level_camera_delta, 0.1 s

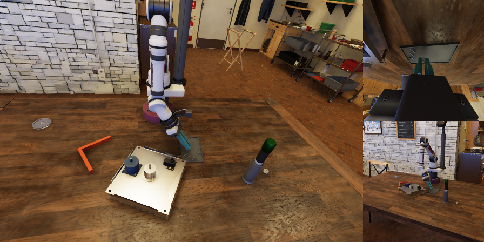R 86 532 496, 57 82 -3, 11 -4 99, 6. Camera 1329, 7 62 78, 99 -11 0

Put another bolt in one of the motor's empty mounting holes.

R501487508509489499494
